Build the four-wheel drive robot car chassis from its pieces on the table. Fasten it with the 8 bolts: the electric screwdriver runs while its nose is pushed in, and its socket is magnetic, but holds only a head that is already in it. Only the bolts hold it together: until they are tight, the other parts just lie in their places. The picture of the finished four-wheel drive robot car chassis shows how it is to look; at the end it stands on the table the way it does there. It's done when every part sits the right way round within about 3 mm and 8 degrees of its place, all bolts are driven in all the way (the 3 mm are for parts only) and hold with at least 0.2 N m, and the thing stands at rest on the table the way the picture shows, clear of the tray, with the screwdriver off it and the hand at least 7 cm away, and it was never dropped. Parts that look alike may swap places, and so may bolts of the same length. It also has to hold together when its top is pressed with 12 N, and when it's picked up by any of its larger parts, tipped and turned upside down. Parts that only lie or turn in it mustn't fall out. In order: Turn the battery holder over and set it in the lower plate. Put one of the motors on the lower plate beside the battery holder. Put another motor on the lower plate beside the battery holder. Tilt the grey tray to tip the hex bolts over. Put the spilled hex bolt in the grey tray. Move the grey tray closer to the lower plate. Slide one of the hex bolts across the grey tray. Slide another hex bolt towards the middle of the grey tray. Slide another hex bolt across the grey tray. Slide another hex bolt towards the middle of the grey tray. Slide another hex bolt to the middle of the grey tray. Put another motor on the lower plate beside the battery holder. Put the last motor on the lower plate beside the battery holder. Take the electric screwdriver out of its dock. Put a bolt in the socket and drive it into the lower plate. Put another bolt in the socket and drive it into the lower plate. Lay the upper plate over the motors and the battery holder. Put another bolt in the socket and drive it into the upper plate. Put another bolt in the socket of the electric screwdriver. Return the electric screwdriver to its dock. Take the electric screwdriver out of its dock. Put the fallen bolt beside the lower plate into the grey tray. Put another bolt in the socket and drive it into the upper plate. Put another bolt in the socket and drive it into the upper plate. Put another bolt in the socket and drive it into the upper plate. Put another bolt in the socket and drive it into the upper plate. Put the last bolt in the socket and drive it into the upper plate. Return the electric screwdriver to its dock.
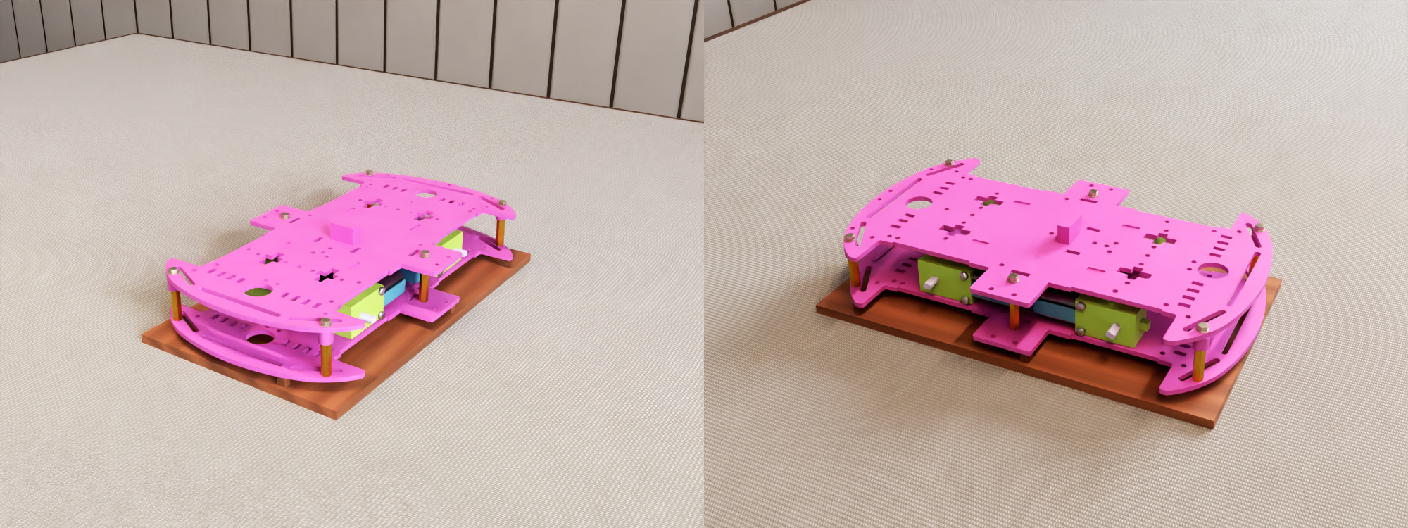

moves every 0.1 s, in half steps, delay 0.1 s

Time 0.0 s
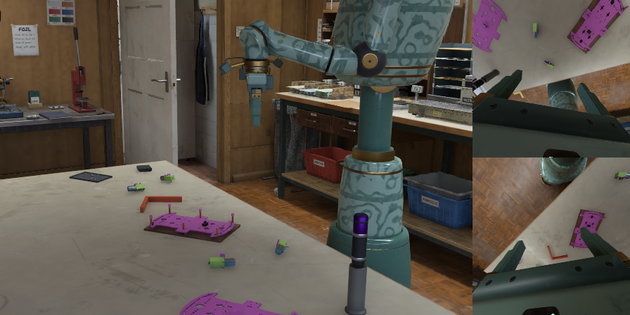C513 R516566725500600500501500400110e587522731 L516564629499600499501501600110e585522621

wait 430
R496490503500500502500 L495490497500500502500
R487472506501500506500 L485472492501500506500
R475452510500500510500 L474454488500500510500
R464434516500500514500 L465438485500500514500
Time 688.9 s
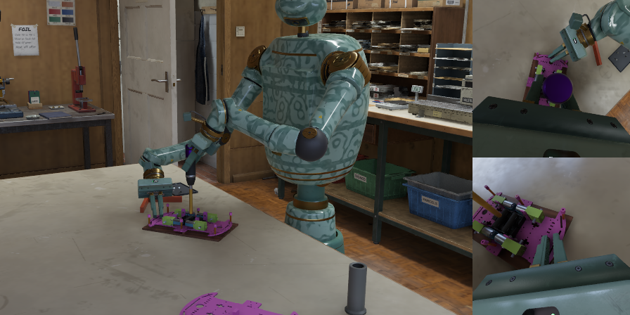C513 R441650688517567428403499476010e486599772 L466609678448583520536500593031e552579629

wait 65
R500496502 L502492502502498500500
R501478504500498502500 L505474503504490499500
R502456512501492506500 L509452505508480499500
R505448536504478512500 L513434508512470496500
R509448557507462517500e483496535 L518424509514464496500
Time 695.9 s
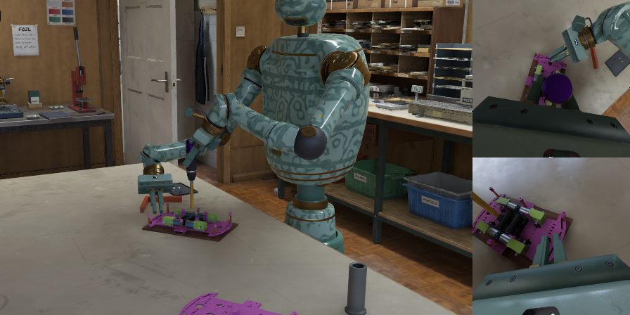C513 R441644691519569430404496471010e486600777 L467602679447583518525495597031e550575627

R511448571507452521500 L518428511517458495500
R512450577510448525500 L522440513519452495500
R514458581510446525500 L524462512521450493500
R516468580510446525500 L526484512521450493500
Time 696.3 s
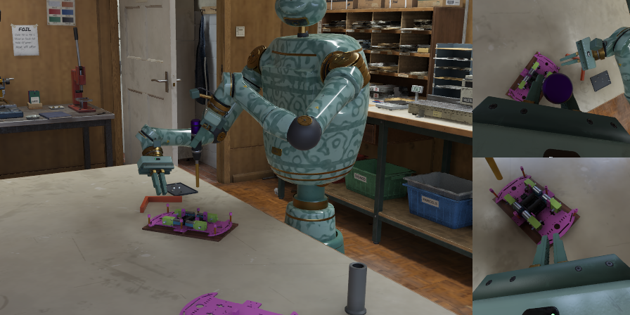C513 R444632709529578445426482435010e481598787 L472588682445583510486480597031e545569626

R514478581510446525500 L524506512519450495500
R512486581510446525500 L524526512519452495500
R510494581510444525500e491486544 L522546513519454493500
R508502582510444525500 L520556513517460493500
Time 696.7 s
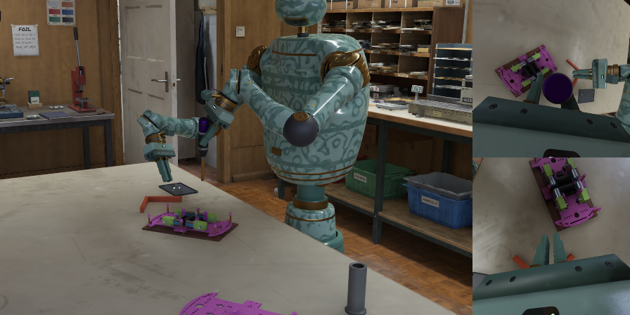C513 R446629725531587461457476413010e478594798 L477592685447584503455469584031e545571627

R506508582510446525500 L518546509512472496500
R507514584512446524500 L513530506508482499500
R506522582512446524500e517502544 L507514503
R506532580510446525500
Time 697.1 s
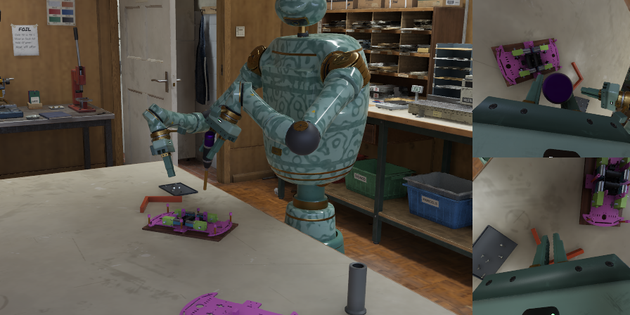C513 R448632743525595480500479402010e479593809 L479601687448586500439464570031e547576629

R504540582510448525500 L502498500
R501548583510448525500
R500552577510450525500e554522536
R502550564510456523500
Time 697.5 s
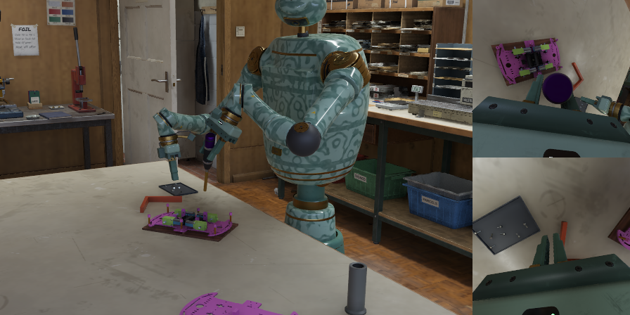C513 R448641761511599494542490410010e490597818 L479601687448586500439464571031e547576629

R501538548507468517500
R501524532506480511500
R500512516503490506500
hold
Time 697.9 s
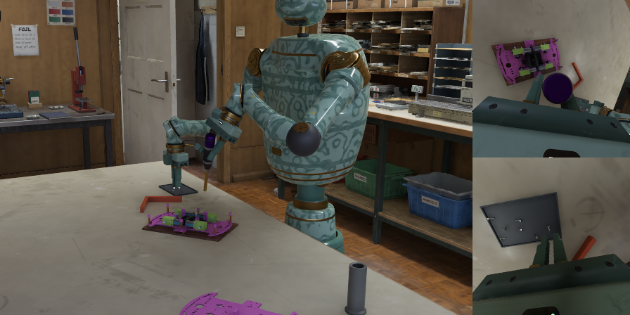C513 R448649770500600500561500421010e495598823 L479601687448586500439464571031e547576629

hold
hold
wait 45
R502506500500502500500
R502520500500506500500
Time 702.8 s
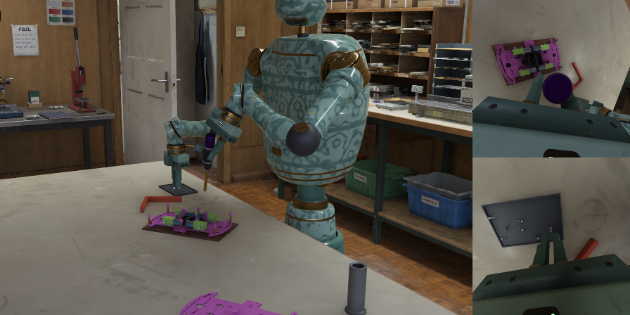C513 R448649770500600500561500421010e496598823 L479601687448586500439464571031e547576629

R502524500500508500500
R502518500
R502514500
R502512500
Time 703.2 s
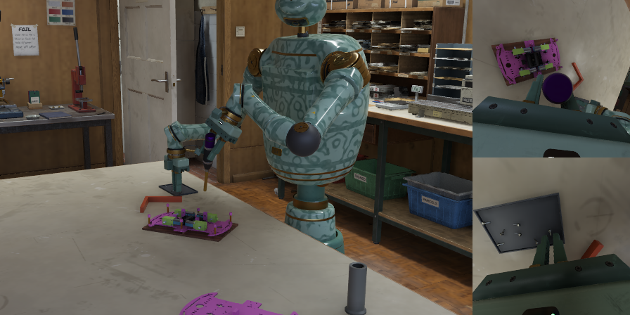C513 R448654770500600500558500419010e497600822 L479601687448586500439464571031e547576629

R502506502
R502502502
hold
hold
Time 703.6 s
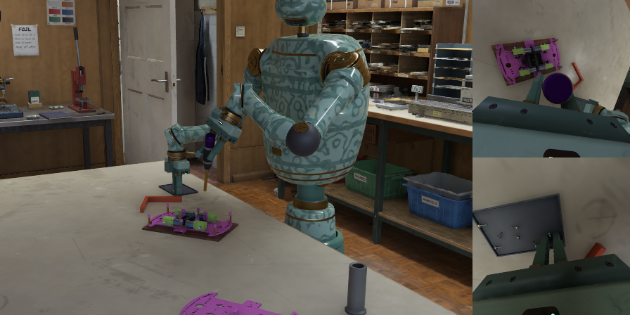C513 R448655770500600500558500419010e498600822 L480601687448586500439464571031e547576629

hold
hold
hold
hold
hold
R500500500
R500502500
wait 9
R500500500
R500498500500502500497
R500496500
hold
R504498501
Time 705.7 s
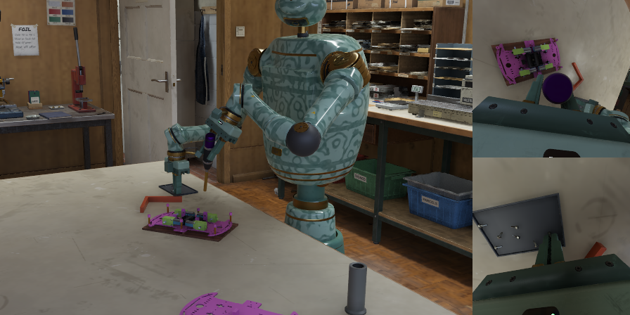C513 R448655770500600500557500418004e497600822 L479601687448586500439464571031e547576629

R507498503
R507500503
R505500503
R502500502
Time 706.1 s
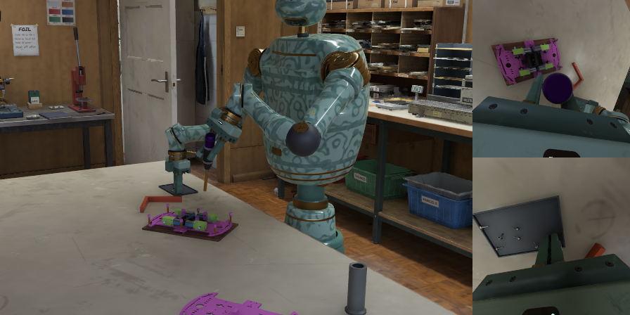C513 R449655771500600500558500418004e498600823 L479601687448586500439464571031e547576629

hold
R502500500500500500497
hold
R500496500
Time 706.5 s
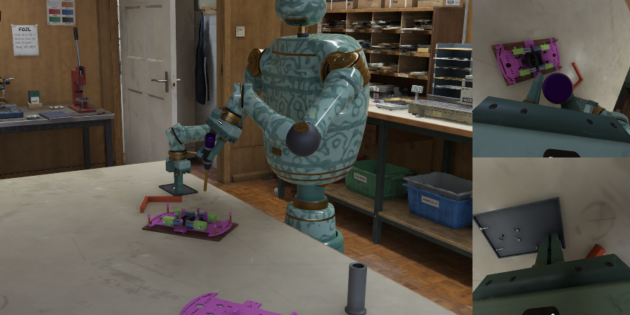C513 R450655771500600500558500418004e498600823 L479601687448586500439464571031e547576629

R500486500498500500507
R500476500e500498502
R502470500
R502468500
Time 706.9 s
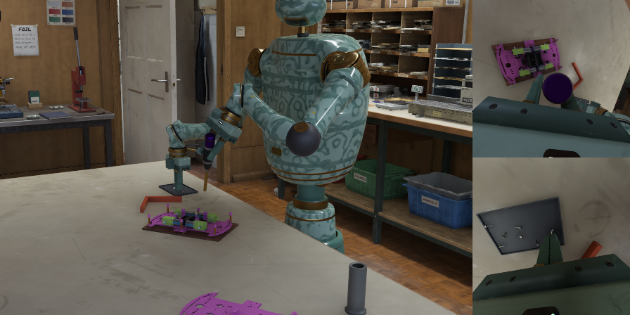C513 R450650770500600499558499418000e498599823 L479601687448586500439464571031e547576629

R500470500
R498478500
R500488500
hold
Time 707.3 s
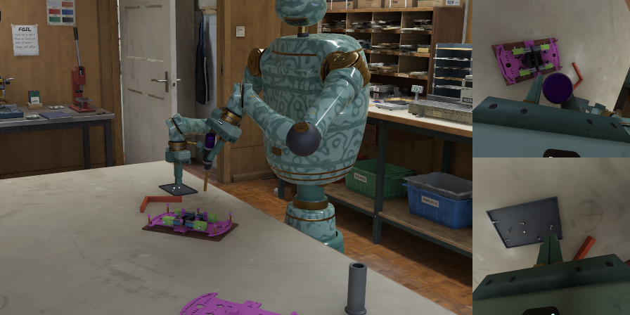C513 R449646770500600499558499418000e496598825 L479601687448586500439464571031e547576629

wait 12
R500500500500500500509
R496510501
R494520499
R495514497
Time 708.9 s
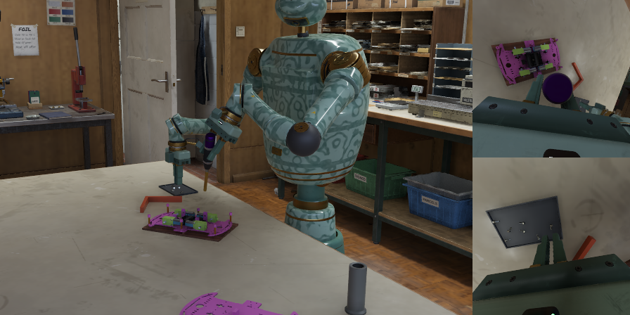C513 R449648770500600499557499418009e496598824 L479601687448586500439464571031e547576629

hold
R500498500500500502500
hold
hold
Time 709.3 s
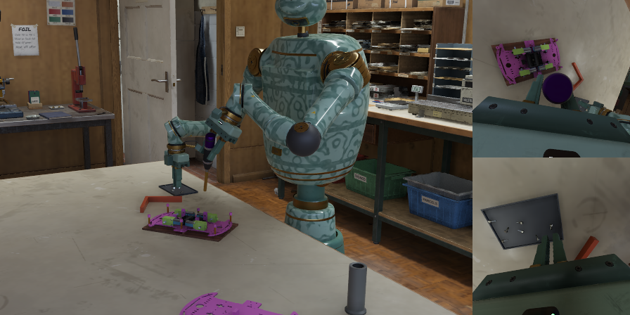C513 R448649770499600500558500418009e496599823 L479601687448586500439464571031e547576629

hold
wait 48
R504498501500514500500
R507500503500532500500
R507500503500536500500
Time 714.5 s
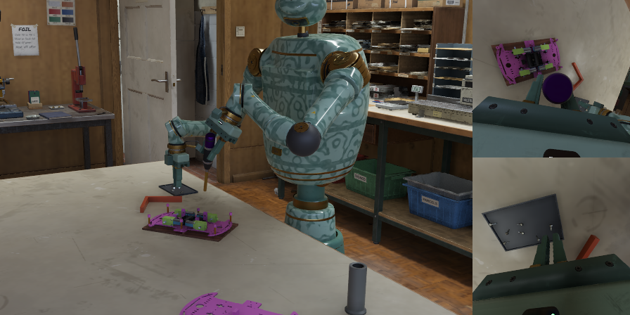C513 R449649770499600500548500412009e497599823 L479601687448586500439464571031e547576629

R505498503500530500500e509508495
R504498501500518500500
R502500500500508500500
hold
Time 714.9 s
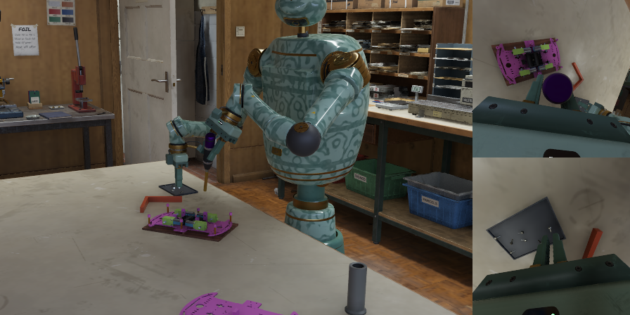C513 R450649770499600500533500406009e499600823 L479601687448586500439464571031e547576629

hold
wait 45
R502506500
R502520500
R502526500
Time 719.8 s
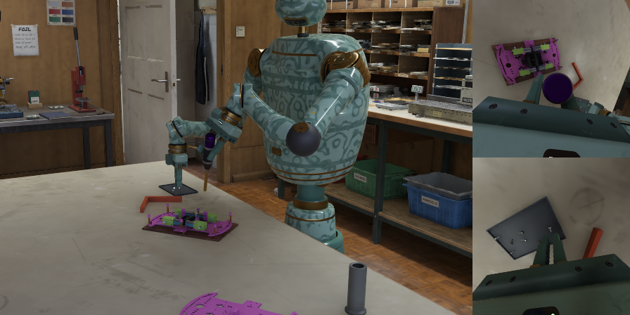C513 R450650770499600500533500406009e499600822 L479601687448586500439464571031e547576629

R502520500
R502514500
R502512500
R502510500
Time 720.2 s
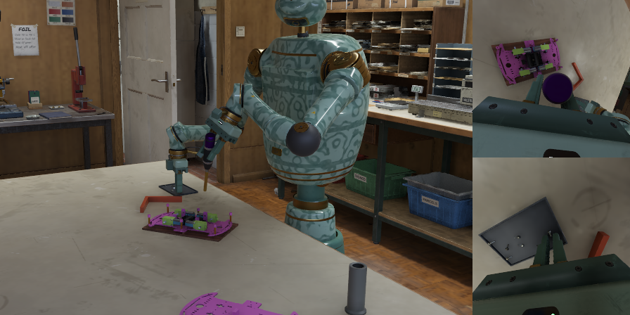C513 R450655770499600500533500406009e500601821 L479601687448586500439464571031e547576629

hold
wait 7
R500498502
R500498502500500500497
hold
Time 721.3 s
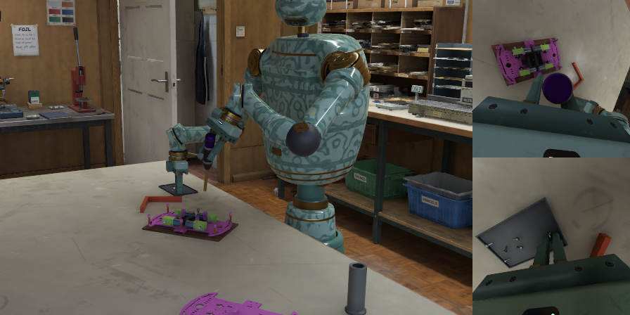C513 R450655770499600500533500406009e500601821 L479601687448586500439464571031e547576629

hold
R500498500500500500504
R502498500
R504498501
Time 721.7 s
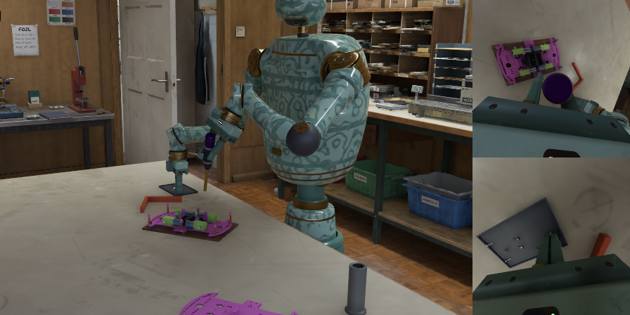C513 R450655770499600500533500406003e500601821 L479601687448586500439464571031e547576629

R507500503
hold
R504500501
R502500500500500500497
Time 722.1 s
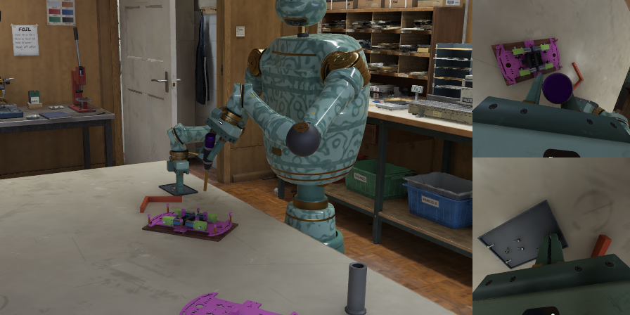C513 R451655771499600500533500406003e501601822 L479601687448586500439464571031e547576629

hold
hold
R502492500500500500507
R502480502
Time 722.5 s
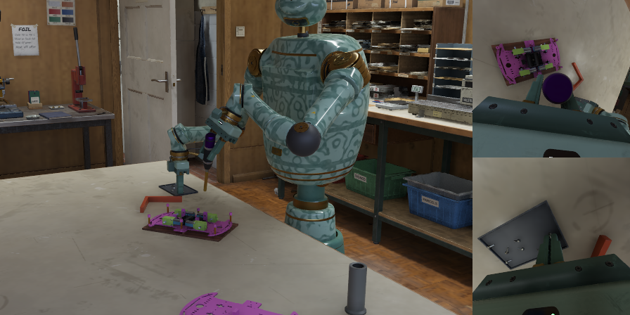C513 R451655771500600500533500406002e501601822 L479601687448586500439464571031e547576629

R500470502
R500466500
R500468500
R500474502
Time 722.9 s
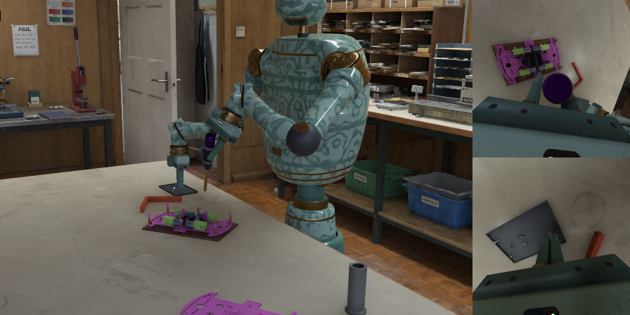C513 R451648771499600500533500406003e499599824 L479601687448586500439464571031e547576629

R500484502
R500492500
hold
hold
